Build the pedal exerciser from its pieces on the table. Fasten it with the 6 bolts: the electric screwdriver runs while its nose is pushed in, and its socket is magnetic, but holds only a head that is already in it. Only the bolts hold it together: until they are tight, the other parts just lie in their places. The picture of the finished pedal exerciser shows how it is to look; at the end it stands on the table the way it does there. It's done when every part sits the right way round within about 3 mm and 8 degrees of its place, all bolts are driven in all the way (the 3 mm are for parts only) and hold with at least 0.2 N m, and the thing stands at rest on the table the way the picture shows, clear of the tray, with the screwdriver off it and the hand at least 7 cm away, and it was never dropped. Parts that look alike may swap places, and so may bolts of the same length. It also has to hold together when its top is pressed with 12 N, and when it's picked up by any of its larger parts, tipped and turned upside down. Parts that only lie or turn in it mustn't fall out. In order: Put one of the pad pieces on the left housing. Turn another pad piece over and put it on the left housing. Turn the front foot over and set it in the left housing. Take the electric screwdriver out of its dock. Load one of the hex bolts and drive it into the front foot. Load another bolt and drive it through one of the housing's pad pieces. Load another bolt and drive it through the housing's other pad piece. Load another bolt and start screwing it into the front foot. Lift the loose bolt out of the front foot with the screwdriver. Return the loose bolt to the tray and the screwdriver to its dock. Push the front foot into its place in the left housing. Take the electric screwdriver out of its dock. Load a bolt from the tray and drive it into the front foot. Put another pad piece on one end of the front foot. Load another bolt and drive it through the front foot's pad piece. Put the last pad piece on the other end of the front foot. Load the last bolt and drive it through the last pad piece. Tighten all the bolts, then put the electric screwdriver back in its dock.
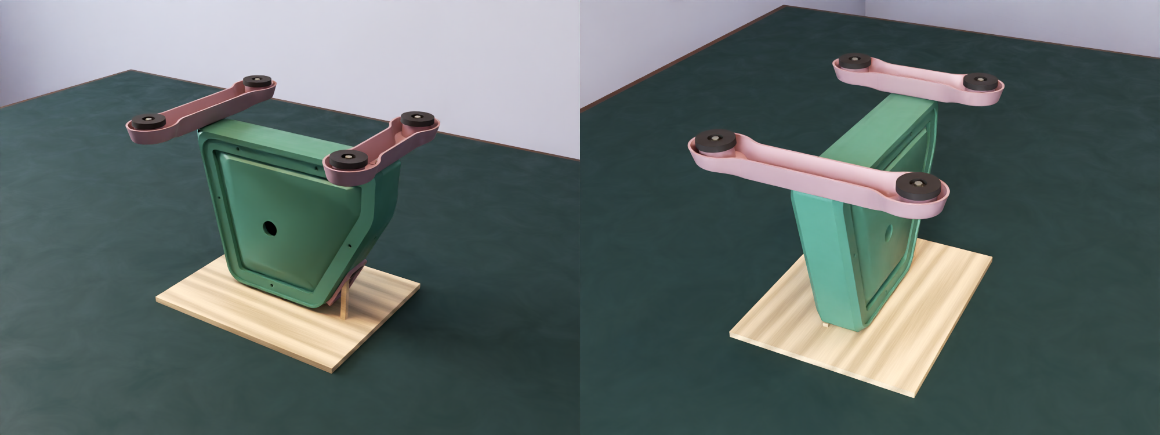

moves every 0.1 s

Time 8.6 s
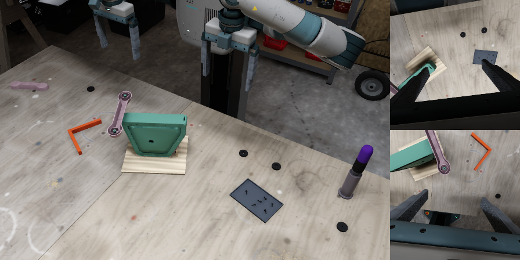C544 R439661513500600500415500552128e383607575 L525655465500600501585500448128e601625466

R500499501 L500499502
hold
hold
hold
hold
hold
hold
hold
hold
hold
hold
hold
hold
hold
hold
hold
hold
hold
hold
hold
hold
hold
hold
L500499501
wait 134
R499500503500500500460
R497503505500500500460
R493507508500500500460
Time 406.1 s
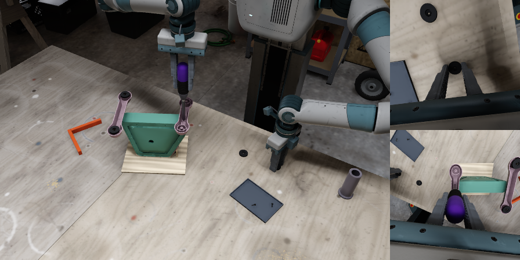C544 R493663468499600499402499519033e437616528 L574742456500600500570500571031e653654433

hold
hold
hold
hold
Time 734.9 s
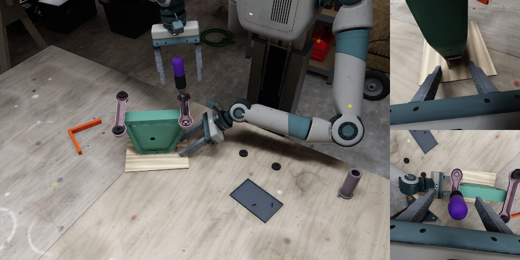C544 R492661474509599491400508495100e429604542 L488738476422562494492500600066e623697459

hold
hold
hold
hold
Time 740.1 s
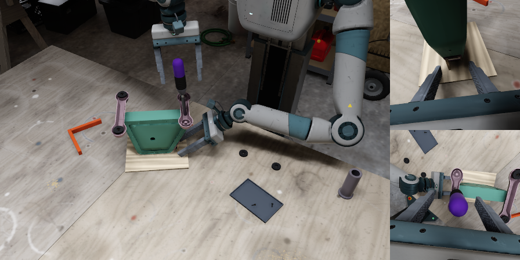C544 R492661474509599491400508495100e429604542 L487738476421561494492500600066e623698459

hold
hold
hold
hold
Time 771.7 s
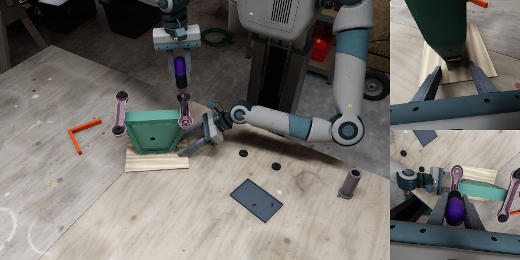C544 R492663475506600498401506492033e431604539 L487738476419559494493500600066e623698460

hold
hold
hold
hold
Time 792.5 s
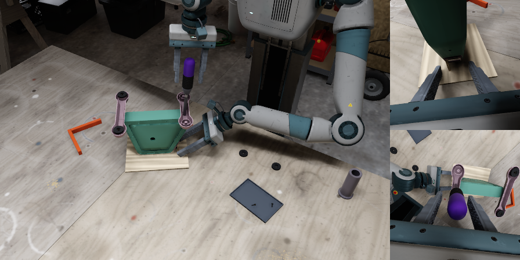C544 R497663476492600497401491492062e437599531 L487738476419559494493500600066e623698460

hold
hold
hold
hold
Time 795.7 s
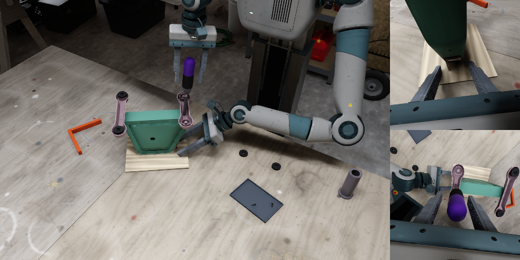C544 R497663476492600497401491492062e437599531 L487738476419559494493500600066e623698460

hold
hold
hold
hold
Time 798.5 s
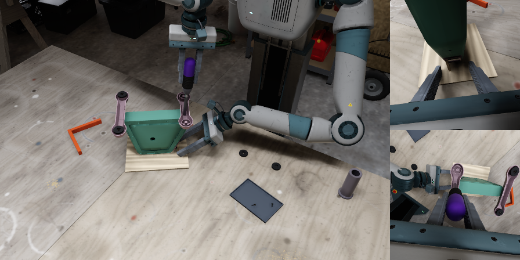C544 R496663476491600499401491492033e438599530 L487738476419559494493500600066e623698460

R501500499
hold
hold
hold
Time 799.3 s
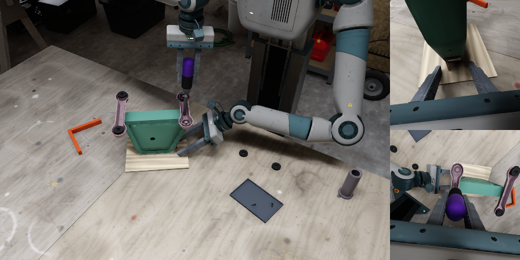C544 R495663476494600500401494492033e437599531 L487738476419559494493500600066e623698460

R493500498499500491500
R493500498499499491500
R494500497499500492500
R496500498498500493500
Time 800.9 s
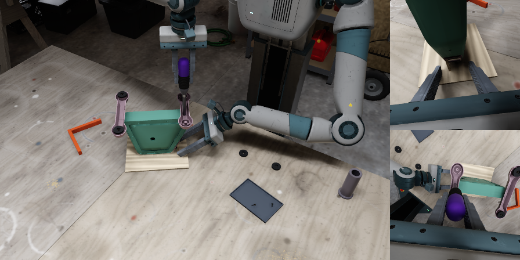C544 R493663475499600501400499492033e434602535 L487738476419559494493500600066e623698460

hold
hold
hold
hold
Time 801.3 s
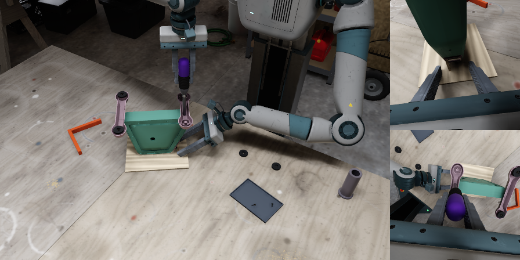C544 R493663475499600501400499491033e434602535 L487738476419559494493500600066e623698460

hold
hold
hold
hold
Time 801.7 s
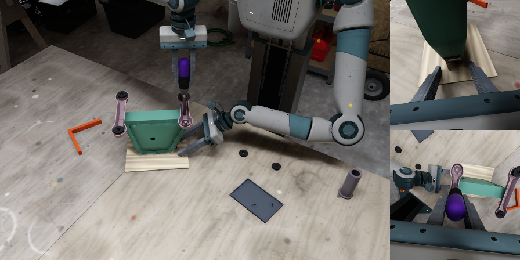C544 R493663475499600501400499492033e434602535 L487738476419559494493500600066e623698460

hold
hold
hold
hold
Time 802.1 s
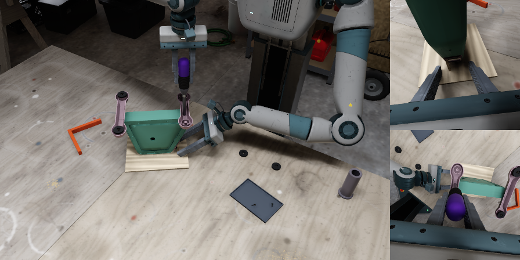C544 R493663475499600501400499492033e434602535 L487738476419559494493500600066e623698460

hold
R498500498
R496500498499500493500
R494499498499500491500
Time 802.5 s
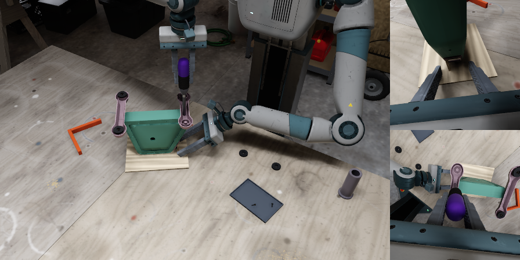C544 R493663475500600501400500491033e434602535 L487738476419559494493500600066e623698460

R492500498499501489500
R492500498498501489500
R493500499498501490500
hold
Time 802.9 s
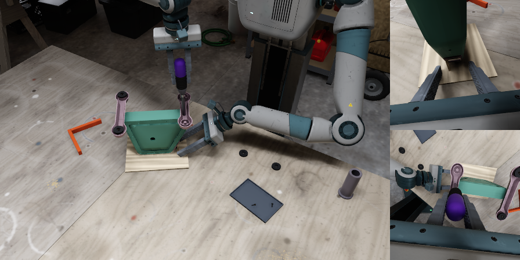C544 R491663475505600501400505492033e432604537 L487738476419559494493500600066e623698460

hold
R499500498
hold
hold
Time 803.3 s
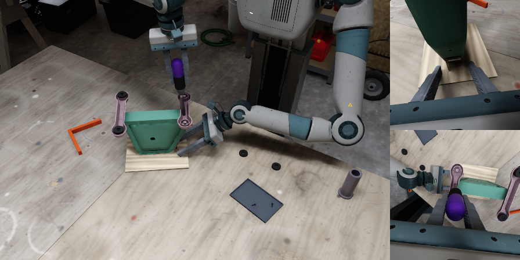C544 R490663475509600501401509492033e431605539 L487738476420559494493500600066e623698460

hold
hold
hold
hold
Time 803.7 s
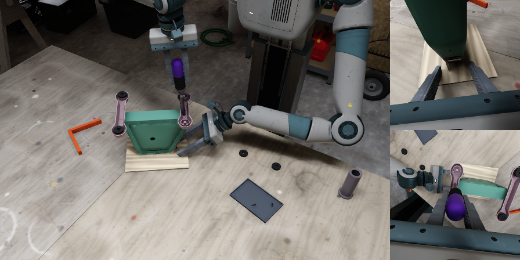C544 R490663475508600501401508492033e431605539 L487738476419559494493500600066e623698460

hold
hold
hold
hold
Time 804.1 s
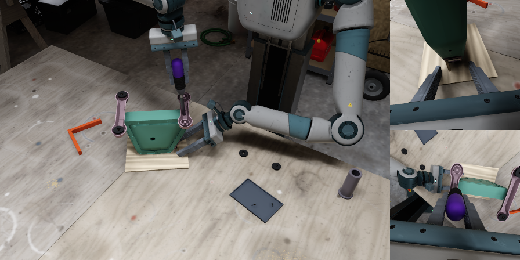C544 R490663475508600501401508492033e431605539 L487738476419559494493500600066e623698460

hold
hold
hold
hold
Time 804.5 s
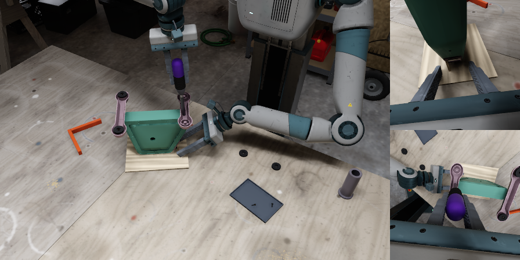C544 R490663475508600501401508492033e431605539 L487738476419559494493500600066e623698460

hold
hold
hold
hold
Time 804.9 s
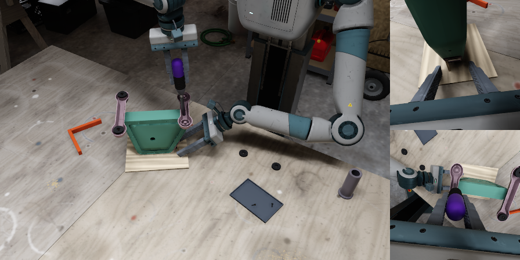C544 R490663475508600501401508492033e431605539 L487738476419559494493500600066e623698460

hold
hold
hold
hold
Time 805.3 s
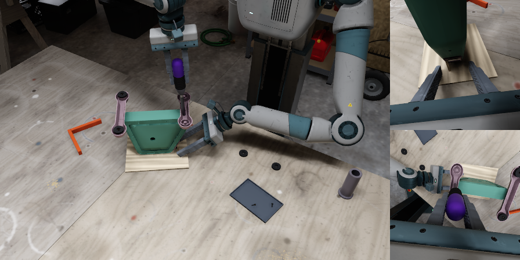C544 R490663475508600501401508492033e431604539 L487738476419559494493500600066e623698460

R501500499498500496500
R498500499499500494500
R497500499499500493500
R495500499499500491500
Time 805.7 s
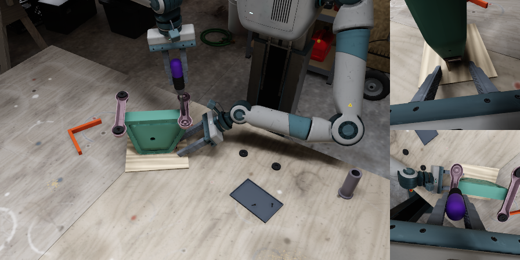C544 R490663475510599501401510492033e430605540 L487738476419559494493500600066e623698460

R496500499499500492500
R497500499
hold
hold
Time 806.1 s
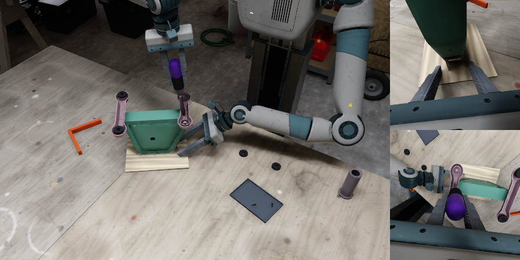C544 R489663475512599501401512492033e430606541 L487738476419559494493500600066e623698460

hold
hold
hold
hold
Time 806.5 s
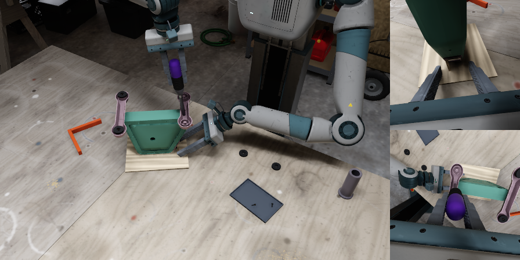C544 R489663475512599501401512492033e430606541 L487738476419559494493500600066e623698460

hold
hold
hold
hold
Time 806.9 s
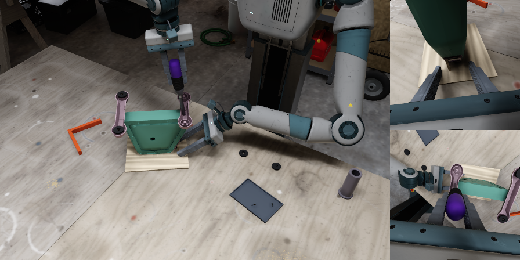C544 R489663475512599501401512492033e430606541 L487738476419559494493500600066e623698460

hold
hold
hold
hold
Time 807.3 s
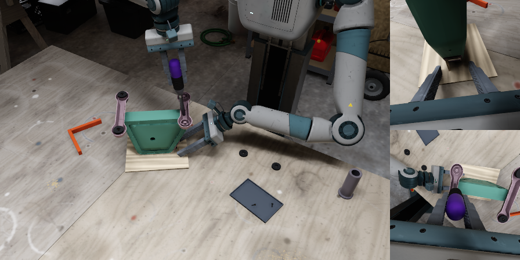C544 R489663475512599501401512492033e430606541 L487738476419559494493500600066e623698460

hold
hold
hold
hold
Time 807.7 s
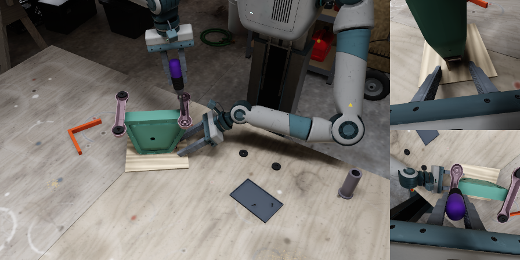C544 R489663475512599501401512492033e430606541 L487738476419559494493500600066e623698460

hold
hold
hold
hold
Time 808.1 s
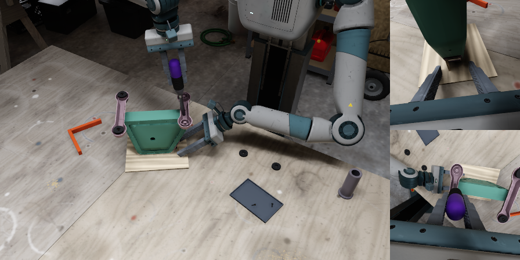C544 R489663475512599501401512492033e430606541 L487738476419559494493500600066e623698460

hold
hold
hold
hold
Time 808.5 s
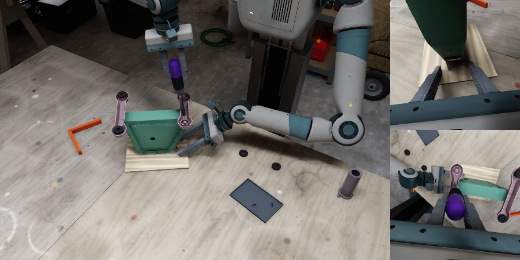C544 R489663475512599501401512492033e430606541 L487738476419559494493500600066e623698460

hold
hold
R497501500500500493500
R496501500500500491500
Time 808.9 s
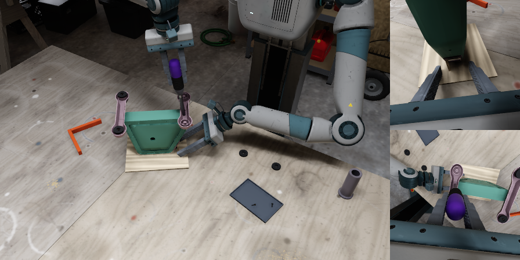C544 R489663475512599501401512491033e430606541 L487738476419559494493500600066e623698460

R494501500500501489500
R492502500500501488500
R491502500500501487500
hold
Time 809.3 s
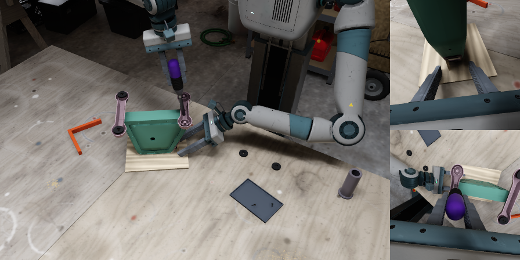C544 R488663474515599500402515491034e429607542 L487738476419559494493500600066e623698460

hold
hold
hold
hold
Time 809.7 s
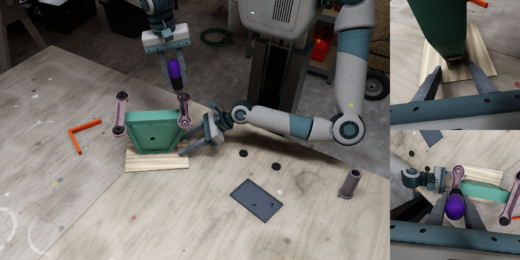C544 R489663474517598500402517490036e428608544 L487738476419559494493500600066e623698460

hold
hold
hold
hold
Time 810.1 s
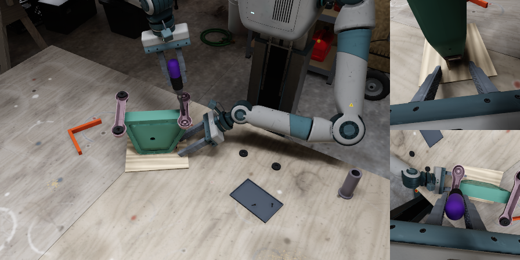C544 R488663474518598500402518490036e428608544 L487738476419559494493500600066e623698460

hold
hold
hold
hold
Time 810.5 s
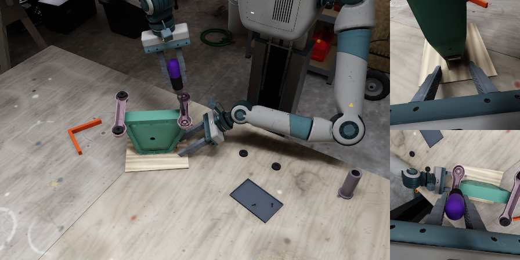C544 R488663474518598499402518490036e428609544 L487738476419559494493500600066e623698460

R491502501
hold
hold
hold
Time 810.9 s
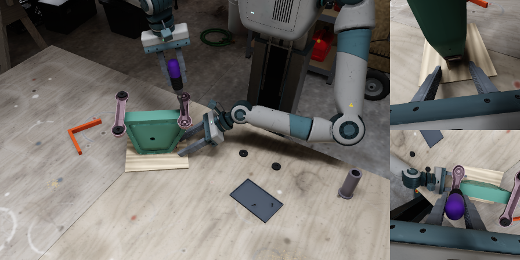C544 R488663475518598499402518490036e428609544 L487738476419559494493500600066e623698460

hold
hold
hold
hold
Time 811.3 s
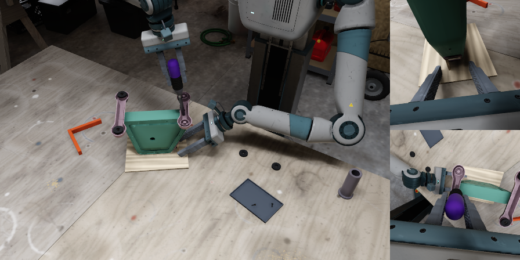C544 R488663475518598499402518490036e428609544 L487738476419559494493500600066e623698460

hold
hold
hold
hold
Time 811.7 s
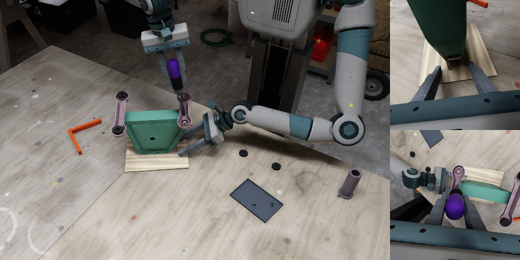C544 R488663475518598499402518490036e428609544 L487738476419559494493500600066e623698460

R490502500503501492500
R488503500503501490500
R486503500503501488500
R484504500503502486500
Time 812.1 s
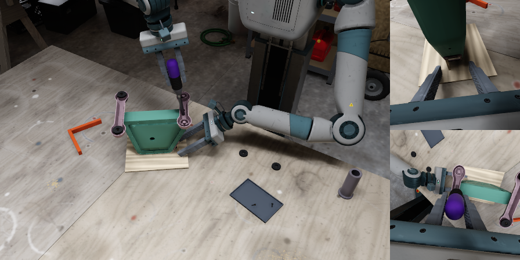C544 R488663474520598499402519490036e427609545 L487738476419559494493500600066e623698460

R485506500
hold
R487505500
hold
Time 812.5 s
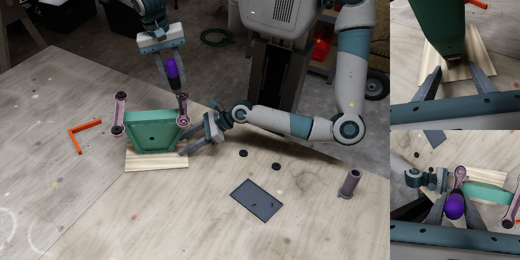C544 R487663475524597499403524490039e427611546 L487737476419558494493500600066e623698460

hold
hold
R488506500
hold
